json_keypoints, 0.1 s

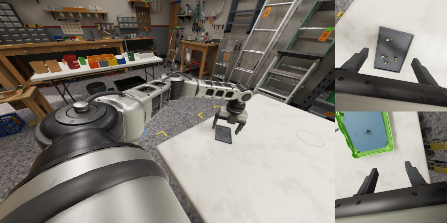R 391 -299 295, 0 0 -100, -98 18 0, 62. L 553 245 37, 0 1 -100, 59 -80 -1, 99. Base. Head 57 38. Camera 87 72 463, 43 66 -62, 84 -55 0
{"right": {"points": [390.5, -299.0, 415.2, 430.8, -306.6, 295.3, 350.4, -292.3, 295.2]}, "left": {"points": [553.2, 244.5, 156.7, 588.3, 197.1, 36.3, 517.2, 293.2, 37.1]}, "base": [0.0, 0.0, 0.000], "head": [0.994, 0.663]}

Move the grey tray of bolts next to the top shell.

{"right": {"points": [390.3, -298.8, 415.9, 430.7, -306.4, 296.0, 350.3, -292.1, 295.8]}, "left": {"points": [551.1, 243.3, 139.7, 587.2, 195.9, 19.6, 517.0, 292.7, 19.8]}, "head": [0.992, 0.663]}
